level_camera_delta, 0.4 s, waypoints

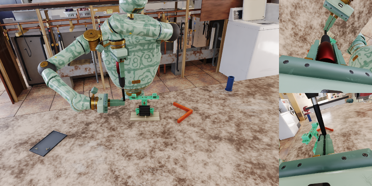R -110 490 777, 99 11 12, 12 0 -99, 3. L -101 328 779, 1 100 -1, -38 1 92, 36. Base. Camera 1392, -2 49 87, 100 5 0

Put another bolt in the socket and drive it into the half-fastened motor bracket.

R500498499500499500497 L500498500501499501464 B500500500
